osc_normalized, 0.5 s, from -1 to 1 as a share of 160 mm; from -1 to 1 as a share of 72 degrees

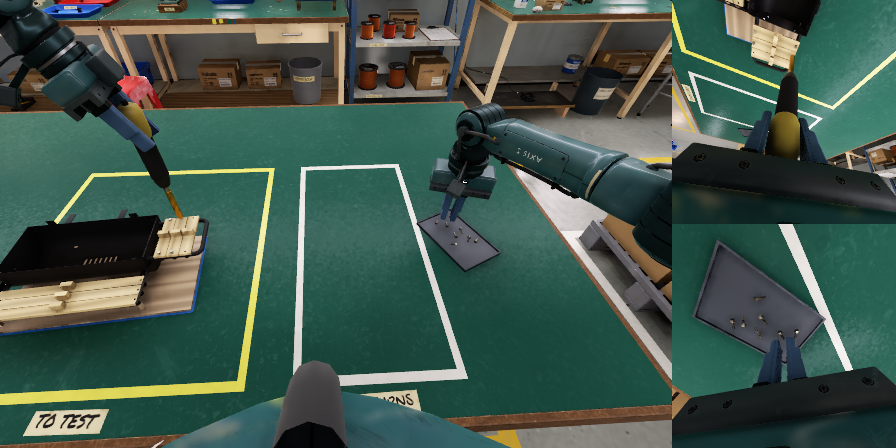R 599 -272 30, 4 -1 -100, 31 95 1, 9. L 582 265 244, 7 -44 -90, 99 17 -1, 35. Base. Camera 111 -5 505, 70 -4 -71, -6 -100 0

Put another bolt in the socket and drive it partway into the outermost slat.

[0.000, 0.000, 0.000, 0.000, 0.000, 0.000, 0.83, -0.002, -0.014, 0.001, 0.000, 0.000, 0.000, 1.00, 0.000, 0.000, 0.000]
